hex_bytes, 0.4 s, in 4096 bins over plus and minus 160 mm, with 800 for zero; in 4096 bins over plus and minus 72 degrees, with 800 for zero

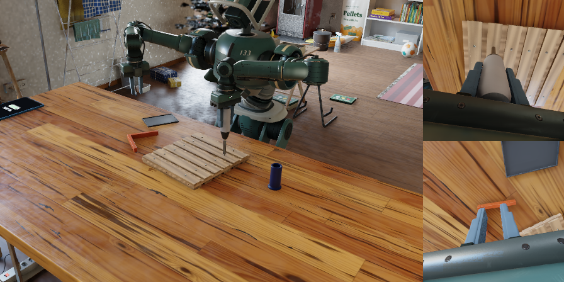R -302 648 1720, 1 100 0, 90 -1 43, 23. L 64 666 1460, 1 100 -1, -78 0 -63, 37. Base. Camera 1592, 1 45 89, 100 -2 0

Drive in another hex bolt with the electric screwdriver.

800800800800800800CA67FF80B80F800800800FF2800800800
